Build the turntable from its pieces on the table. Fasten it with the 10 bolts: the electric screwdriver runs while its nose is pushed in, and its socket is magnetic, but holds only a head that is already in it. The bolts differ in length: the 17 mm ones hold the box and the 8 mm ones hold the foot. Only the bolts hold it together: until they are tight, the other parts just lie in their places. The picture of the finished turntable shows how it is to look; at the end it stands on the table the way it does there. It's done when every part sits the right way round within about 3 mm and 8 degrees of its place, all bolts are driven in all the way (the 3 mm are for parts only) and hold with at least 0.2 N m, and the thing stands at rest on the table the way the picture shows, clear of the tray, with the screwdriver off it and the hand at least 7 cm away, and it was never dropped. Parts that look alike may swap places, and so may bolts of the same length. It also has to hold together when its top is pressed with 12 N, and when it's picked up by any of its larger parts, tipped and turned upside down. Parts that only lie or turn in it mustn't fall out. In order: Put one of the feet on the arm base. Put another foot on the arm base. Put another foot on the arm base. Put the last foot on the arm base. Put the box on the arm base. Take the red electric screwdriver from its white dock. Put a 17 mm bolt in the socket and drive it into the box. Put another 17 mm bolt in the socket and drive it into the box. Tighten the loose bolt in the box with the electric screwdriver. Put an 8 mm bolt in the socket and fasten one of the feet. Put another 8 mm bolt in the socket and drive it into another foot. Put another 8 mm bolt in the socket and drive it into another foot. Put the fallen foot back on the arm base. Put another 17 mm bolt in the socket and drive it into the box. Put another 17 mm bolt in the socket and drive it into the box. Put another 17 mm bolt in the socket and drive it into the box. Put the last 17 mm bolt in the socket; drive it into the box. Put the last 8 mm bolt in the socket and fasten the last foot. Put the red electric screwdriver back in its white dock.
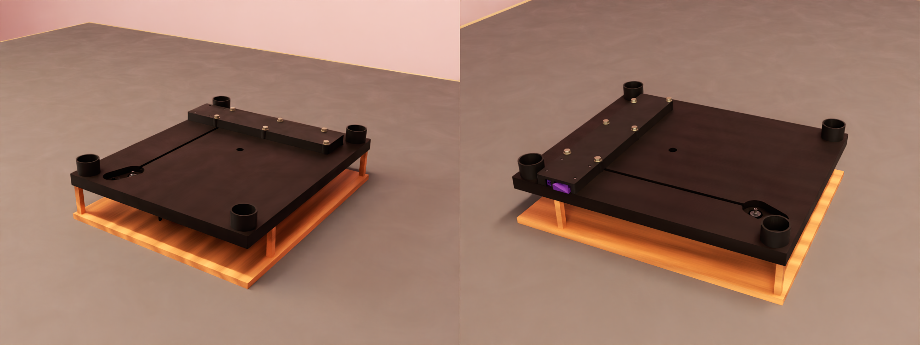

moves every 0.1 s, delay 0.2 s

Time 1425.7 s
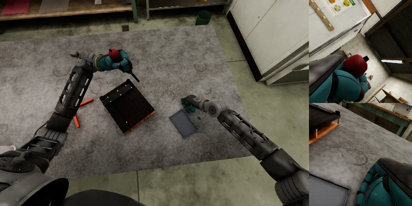C569 R545686315478597492452497588000t518536604i519556606m507544567r490541560e603606224 L476592315556484419424528442000t535436603i520462568m505463568r491466562e395634262

R499503499t500501501 Lm499492490
hold
Ri500499500
R499502500
Rt499501501
Lm500493490
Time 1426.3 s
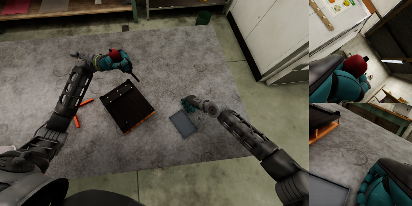C569 R545686315478597492452497588000t518537604i519556606m507544567r490542559e603606224 L476592315556484419424528442000t535436603i520462568m505463568r491466562e395634262

hold
R499501500 Lm501493490
hold
Rt500501500i500499500
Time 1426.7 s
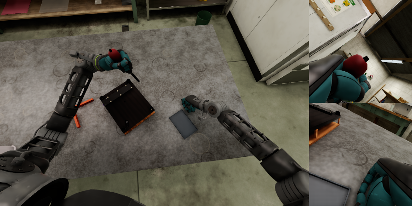C569 R545686315478597491452497588000t518538604i519555606m507544567r490542559e603606224 L476592315556484419424528442000t535436603i520462568m505463568r491466562e395634262

hold
hold
hold
Rt500501501
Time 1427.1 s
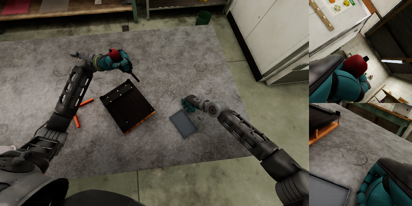C569 R545686315478597491452497588000t518539604i519555606m507544567r490542559e603606224 L476592315556484419424528442000t535436603i520462568m506463568r491466562e395634262

hold
Ri500499500
Rt500503499i501497499m500500499r500501499
Rt500504499i501496499m500500498r500501498
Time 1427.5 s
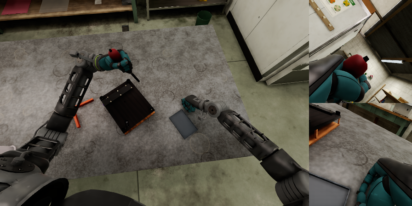C569 R545686315478597491452497588000t518540604i519554606m507544567r490542559e603606224 L476592315556484419424528442000t535436603i520462568m506463568r491466562e395634262

R499499500m500500497r500501497
R499498500
R499496500t500505498i500496498
R500494500i500495498m500501499
